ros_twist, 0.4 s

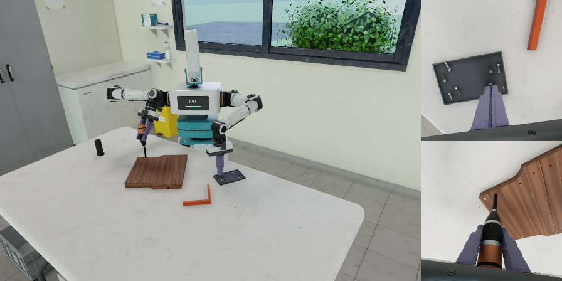R 455 -245 162, 47 -27 -84, 50 86 0, 36. L 568 210 28, 0 -1 -100, 47 -88 1, 2. Base. Camera 1914 384 875, -89 -14 -44, -14 99 -4

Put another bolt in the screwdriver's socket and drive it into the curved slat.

right_twist: {linear: {x: 0.000, y: 0.000, z: 0.000}, angular: {x: 0.00, y: 0.00, z: 0.00}}
right_gripper: {position: 0.000}
left_twist: {linear: {x: 0.002, y: 0.001, z: 0.107}, angular: {x: 0.00, y: 0.00, z: 0.00}}
left_gripper: {position: 0.000}
cmd_vel: {linear: {x: 0.000, y: 0.000}, angular: {z: 0.000}}
